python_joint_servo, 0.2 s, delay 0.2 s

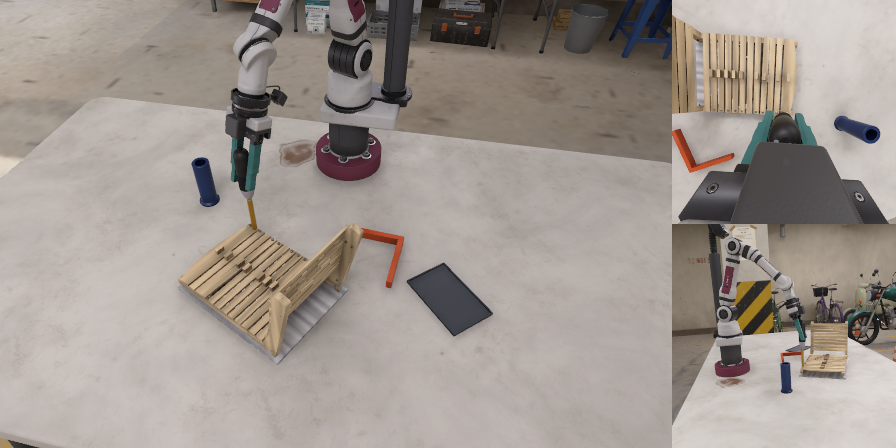R joints 22 8 126 -12 34 -1, 334 -144 179, 25 -14 -96, -46 -89 1, 31. Camera 993 191 765, -69 -16 -70, -22 98 -1
arm.servo_j([0.389, 0.132, 2.202, -0.209, 0.588, -0.010])
arm.gripper.move(0.031)

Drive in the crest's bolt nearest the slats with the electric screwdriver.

arm.servo_j([0.389, 0.139, 2.212, -0.204, 0.565, -0.002])
arm.gripper.move(0.000)
